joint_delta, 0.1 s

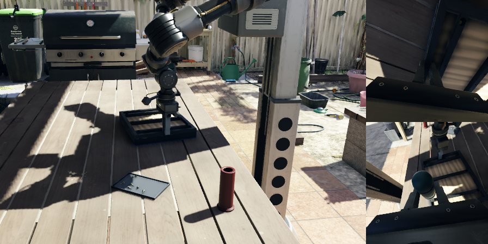R joints 78 45 -121 120 -17 6 -131, 350 -104 200, -17 76 -63, 98 22 0, 36. L joints 66 23 -112 103 -63 -28 2, 383 166 45, -1 0 -100, 25 -97 0, 13. Torso joints 859. Base. Camera 453 1439 543, -10 -93 -34, -99 10 2

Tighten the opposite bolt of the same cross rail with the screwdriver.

R488493491484514501489465 L499499499498501497499487 T502 B500500500
